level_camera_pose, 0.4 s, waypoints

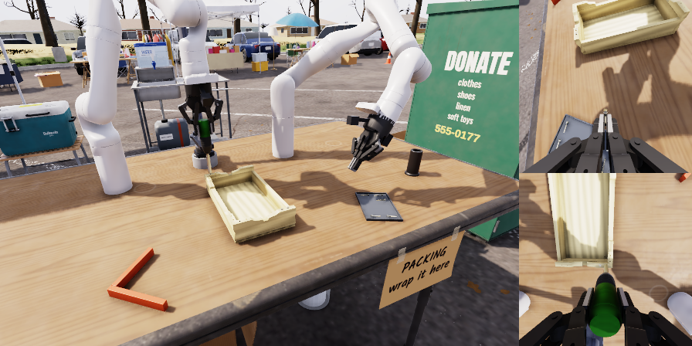R -179 238 839, 1 100 2, -91 2 -41, 33. L 272 342 766, -50 83 -23, -23 13 96, 2. Camera 460, -2 43 90, 100 4 0
R455560460501600502409502459033 L568585441450583477477513596002

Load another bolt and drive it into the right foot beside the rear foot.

R455561460500600502409501459000 L559579448431565468464507593000
